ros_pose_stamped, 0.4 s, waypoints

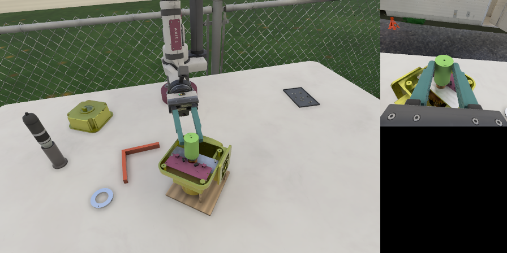R 496 -53 197, 96 -4 -27, -4 -100 1, 35. Camera 866 -125 561, -74 15 -65, 22 97 -4
pose: {position: {x: 0.4960, y: -0.0530, z: 0.1970}, orientation: {x: 0.797, y: -0.012, z: 0.604, w: 0.016}}
gripper: {position: 0.0351}

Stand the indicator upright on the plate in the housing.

pose: {position: {x: 0.4960, y: -0.0529, z: 0.1942}, orientation: {x: 0.797, y: -0.012, z: 0.603, w: 0.015}}
gripper: {position: 0.0297}
